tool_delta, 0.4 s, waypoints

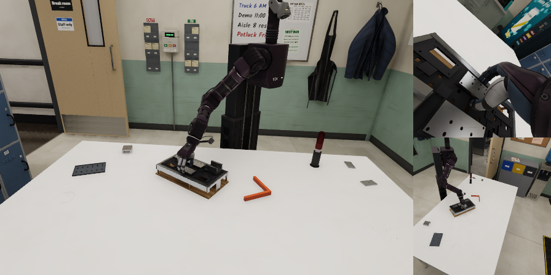R -78 599 997, -5 100 -1, -58 -4 -81, 47, tips 13 10 105, 20 69 106, 5 69 105, -9 34 55, -18 33 50. Base. Camera 671, 1 41 91, 100 -2 0

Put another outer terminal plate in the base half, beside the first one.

R499501467500500500499t500499500i500500500r500500499l500500500 B500500500
